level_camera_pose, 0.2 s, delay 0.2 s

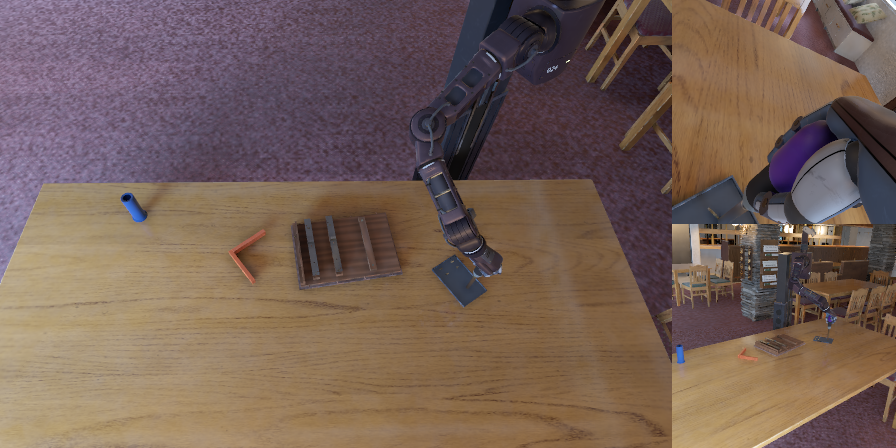R 422 1027 502, 8 99 12, 89 -2 -46, 22, tips 13 20 105, 20 53 104, 5 56 104, -8 36 47, -18 35 43. Base. Camera 1180, 1 85 52, 100 -2 0
R606757376508599512589498454022t500500500i500500500m500500500r500500500l500500500 B500500500

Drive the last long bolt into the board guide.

R605757373512599508570498428007t501518495i498493497m500492496
